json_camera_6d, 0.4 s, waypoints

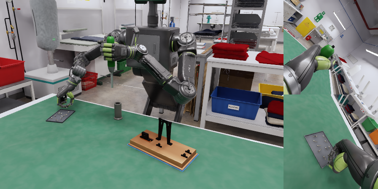R -430 76 1284, 9 95 30, -93 18 -31, 0, tips 18 39 106, 19 52 108, 7 44 68, -10 41 61, -21 40 55. L -199 -209 976, -100 -7 -7, -5 -22 97, 0, tips 35 -62 104, 20 -35 70, 5 -35 71, -9 -30 67, -21 -29 65. Base. Camera 562, 1 -93 -36
{"right": {"position": [-0.430, 0.076, 1.284], "rotation": [0.351, 0.251, -0.902, -0.932, 0.184, -0.311], "gripper": 0.000, "thumb": [0.018, 0.039, 0.106], "index": [0.019, 0.052, 0.108], "middle": [0.007, 0.044, 0.068], "ring": [-0.010, 0.041, 0.061], "little": [-0.021, 0.040, 0.055]}, "left": {"position": [-0.199, -0.209, 0.976], "rotation": [0.084, -0.973, -0.217, -0.049, -0.221, 0.974], "gripper": 0.000, "thumb": [0.035, -0.062, 0.104], "index": [0.020, -0.035, 0.070], "middle": [0.005, -0.035, 0.071], "ring": [-0.009, -0.030, 0.067], "little": [-0.021, -0.029, 0.065]}, "base": [0.000, 0.000, 0.000]}

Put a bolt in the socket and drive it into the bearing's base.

{"right": {"position": [-0.384, 0.061, 1.254], "rotation": [0.410, 0.029, -0.912, -0.851, 0.371, -0.371], "gripper": 0.000, "thumb": [0.017, 0.040, 0.106], "index": [0.019, 0.051, 0.107], "middle": [0.007, 0.044, 0.070], "ring": [-0.010, 0.041, 0.062], "little": [-0.021, 0.040, 0.056]}, "left": {"position": [-0.199, -0.210, 0.977], "rotation": [0.077, -0.973, -0.217, -0.048, -0.221, 0.974], "gripper": 0.000, "thumb": [0.035, -0.065, 0.103], "index": [0.021, -0.044, 0.058], "middle": [0.005, -0.045, 0.056], "ring": [-0.010, -0.041, 0.048], "little": [-0.021, -0.039, 0.045]}, "base": [0.000, 0.000, 0.000]}
